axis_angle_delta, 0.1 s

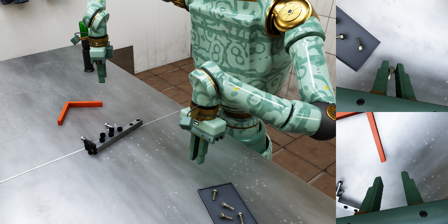R 477 -247 111, -1 0 -100, -59 -81 1, 34. L 482 271 76, 12 2 -99, 11 -99 -1, 13. Base. Camera 951 760 613, -52 -68 -51, -79 61 0

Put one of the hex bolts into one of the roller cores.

right position: 0.0 0.0 0.0
left position: 1.2 -5.0 1.3; rotation: 0.09 -1.00 0.00 10.1; gripper: 0.7
base: 0.0 0.0 0.0
